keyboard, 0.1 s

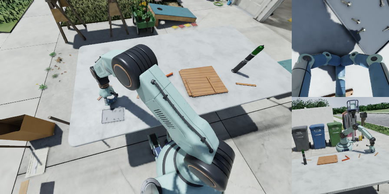R -259 646 296, -1 94 -33, -87 -17 -46, 0, tips 0 -7 133, 7 4 132, -8 5 133. Base. Head -14 62. Camera 650, 0 88 47, 100 0 0

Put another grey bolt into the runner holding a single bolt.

> d1 r3 s2 i2 x1 middle 1 0 -1
